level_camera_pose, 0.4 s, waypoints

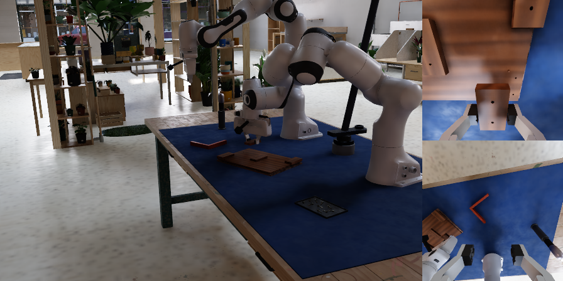R -115 280 2209, 0 100 0, -15 0 99, 50. L 172 539 1977, 0 100 0, -69 0 72, 36. Camera 610, -1 26 97, 100 3 0
R471570802500600500485500599050 L543635744500600500431500572036

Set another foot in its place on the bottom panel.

L539637748500600500431500572030
